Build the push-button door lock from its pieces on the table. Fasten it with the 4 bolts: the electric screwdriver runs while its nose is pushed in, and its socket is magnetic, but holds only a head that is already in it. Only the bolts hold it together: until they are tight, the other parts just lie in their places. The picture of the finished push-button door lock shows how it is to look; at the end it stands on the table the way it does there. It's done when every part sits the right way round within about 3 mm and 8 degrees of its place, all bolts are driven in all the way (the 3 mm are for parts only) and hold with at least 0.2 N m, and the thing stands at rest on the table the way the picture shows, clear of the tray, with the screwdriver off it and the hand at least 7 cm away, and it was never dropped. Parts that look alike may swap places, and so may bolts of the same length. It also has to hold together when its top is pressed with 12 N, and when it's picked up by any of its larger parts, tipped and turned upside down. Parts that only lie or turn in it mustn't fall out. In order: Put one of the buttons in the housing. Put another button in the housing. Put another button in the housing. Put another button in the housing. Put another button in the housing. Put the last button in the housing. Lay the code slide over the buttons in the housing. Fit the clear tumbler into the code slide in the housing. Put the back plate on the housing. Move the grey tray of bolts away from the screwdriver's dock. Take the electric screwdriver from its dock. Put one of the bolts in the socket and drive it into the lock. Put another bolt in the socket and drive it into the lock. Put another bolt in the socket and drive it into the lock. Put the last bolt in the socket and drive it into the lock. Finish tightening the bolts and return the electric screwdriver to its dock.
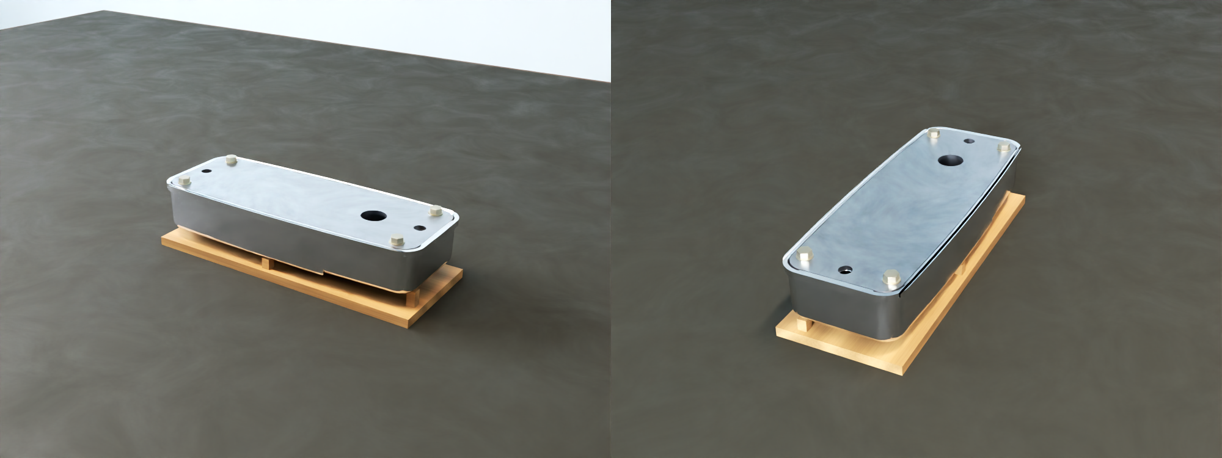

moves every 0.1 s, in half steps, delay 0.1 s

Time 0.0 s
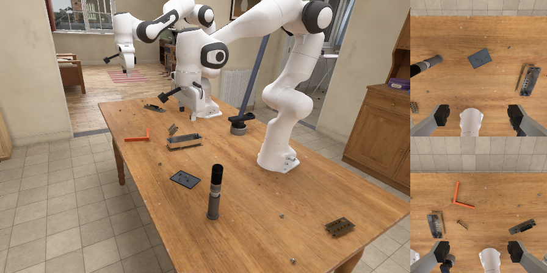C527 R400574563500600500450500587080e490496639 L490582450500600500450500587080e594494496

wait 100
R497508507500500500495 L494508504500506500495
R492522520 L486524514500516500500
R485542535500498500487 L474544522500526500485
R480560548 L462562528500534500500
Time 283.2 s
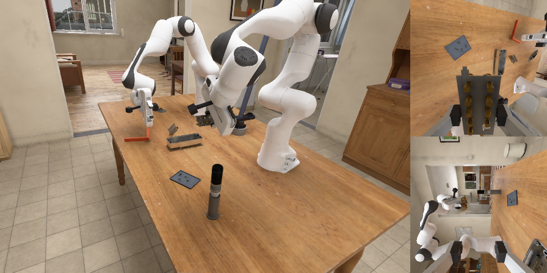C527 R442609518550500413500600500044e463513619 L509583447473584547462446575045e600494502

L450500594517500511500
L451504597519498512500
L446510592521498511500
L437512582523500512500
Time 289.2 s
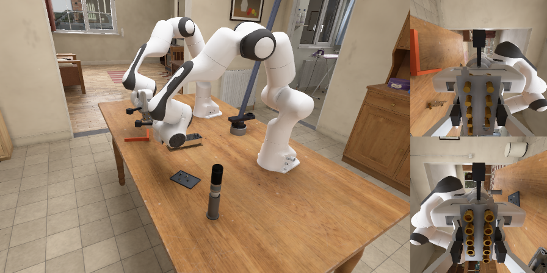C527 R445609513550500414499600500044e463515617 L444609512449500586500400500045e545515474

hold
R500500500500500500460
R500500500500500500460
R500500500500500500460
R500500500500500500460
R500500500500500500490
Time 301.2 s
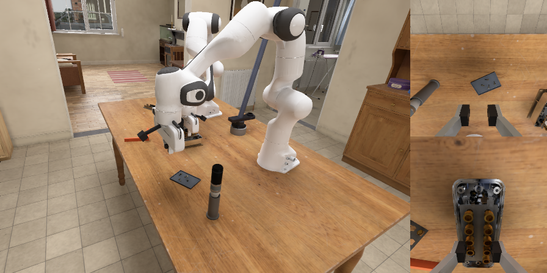C527 R486641531500600500547500412033e496506609 L475612434499600500450500587024e566501481

R500528500
R498526499
R498522499
R500522500
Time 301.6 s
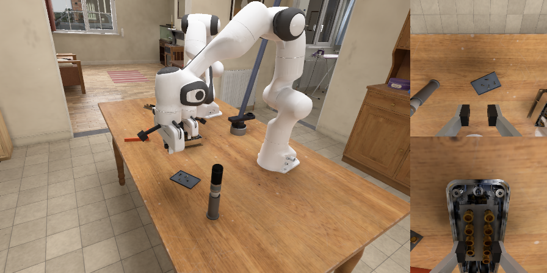C527 R486646530500600500546500411033e495509605 L475612434499600500450500587024e566501481

R503514499
hold
R500500500
hold
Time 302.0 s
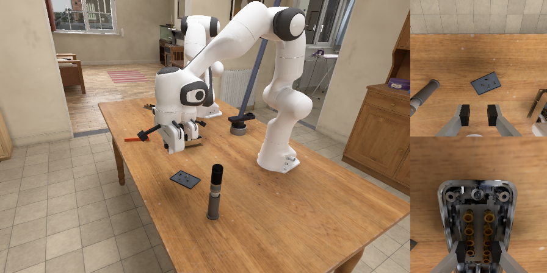C527 R486649530500600500546500411033e495510603 L475612434499600500450500587024e566501481

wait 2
R500500500
R500502500
R500504500
R500504500
R500504500
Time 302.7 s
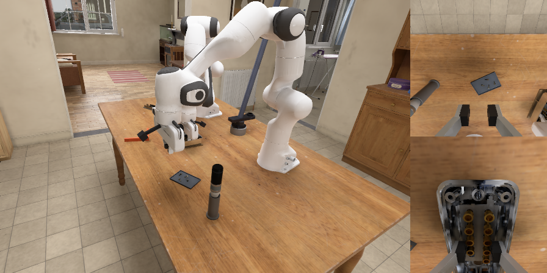C527 R486650531500600500546500411033e495511603 L475612434499600500450500587024e566501481

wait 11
R499502502
hold
R500502500
hold
hold
hold
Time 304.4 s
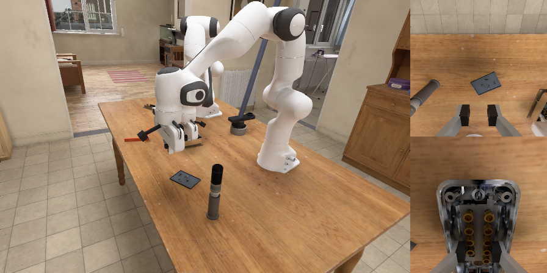C527 R486650531501600501546500411033e494511602 L475612434499600500450500587024e566501481

hold
hold
R502500501
hold
R500502500
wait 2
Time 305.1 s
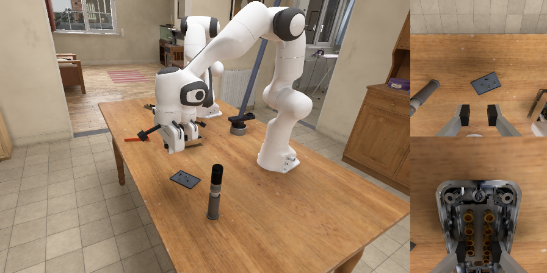C527 R486650531500600500546500411033e494511602 L475612434499600500450500587024e566501481

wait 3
R500500500
R499502502
hold
R500502500
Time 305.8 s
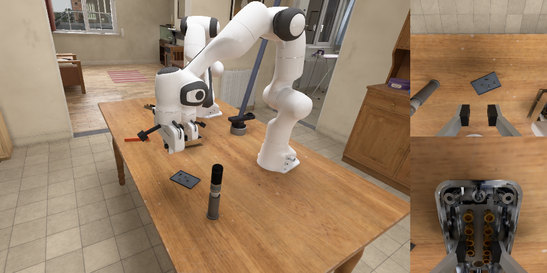C527 R486651531500600500546500411033e494511602 L475612434499600500450500587024e566501481

R500504500
R501504498
hold
R500504500
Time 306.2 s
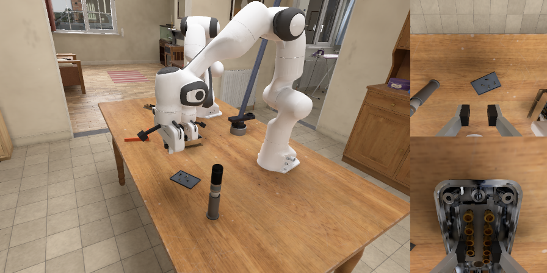C527 R486651531500600500546500411033e494511602 L475612434499600500450500587024e566501481

R500502500
hold
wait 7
R500502500500500500514
R500502500500500500504
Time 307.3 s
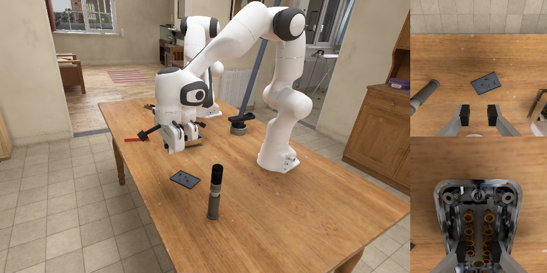C527 R486651531500600500546500411033e494511602 L475612434499600500450500587024e566501481

hold
R500502500
hold
hold
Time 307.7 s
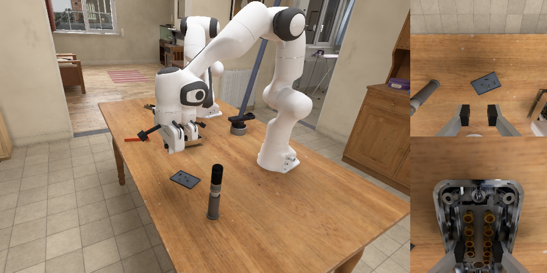C527 R486651531500600500546500411037e494512602 L475612434499600500450500587024e566501481

R500498500
R502490501
R502482501
R500474500
R500472500
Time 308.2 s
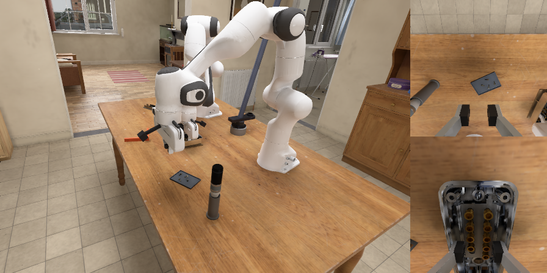C527 R486649531500600500546500411037e495510603 L475612434499600500450500587024e566501481

R500474500
R500480500
R497490501
hold
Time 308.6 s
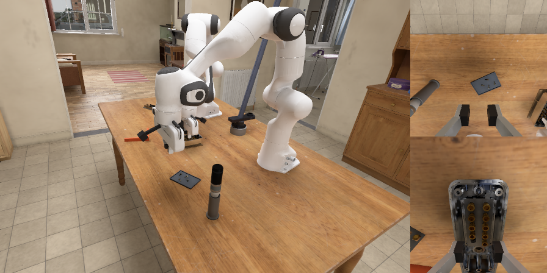C527 R486644531500600500546500411037e495508607 L475612434499600500450500587024e566501481

R500500500
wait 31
R492492514500510500500
R483484530500522500505
R473474545500536500500
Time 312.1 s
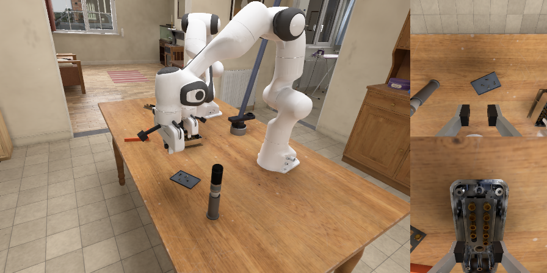C527 R486643532500600500544500410037e495507608 L475612434499600500450500587024e566501481

R467470553500548500500
R464472556500560500500
R464478554500568500500
R467486549502572501500
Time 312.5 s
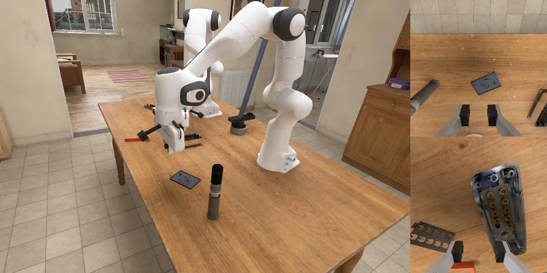C527 R480638541500600500517500401042e497501618 L475612434499600500450500587024e566501481

R472494542502574501500
R478504538501574498503
R479508535500572500500
R478512532502572501500
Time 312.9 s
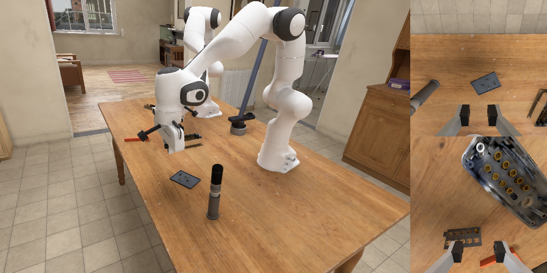C527 R473636552500600499457500410042e497499624 L475612434499600500450500587024e566501481

R479514530502572501495
R480516528500572500500
R480518526500572500500
R481518525500572500500
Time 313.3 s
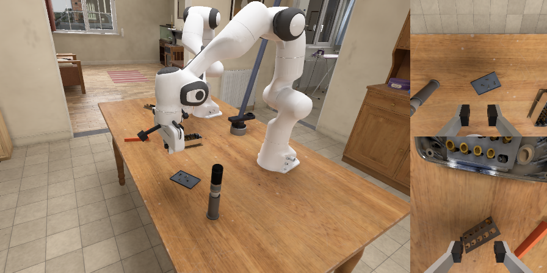C527 R468638558500600500416500446040e496499624 L475612434499600500450500587024e566501481

R484518524500570500500
R486514522500568500500
R488512523500564500500
R490510520500554500500
